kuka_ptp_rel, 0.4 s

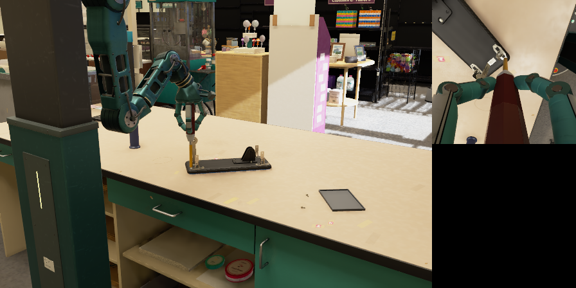R joints -3 -2 131 -17 -92 -160, 393 -15 168, 1 -1 -100, -92 40 -1, 23, tips 0 -20 151, 20 12 151, -15 9 151. Torso joints 728. Base. Camera -717 -969 543, 76 58 -28, 60 -80 -1

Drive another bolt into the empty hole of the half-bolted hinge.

PTP_REL {A1 0.02, A2 -0.36, A3 -0.82, A4 0.02, A5 1.11, A6 0.33}
GRIP(8.9)
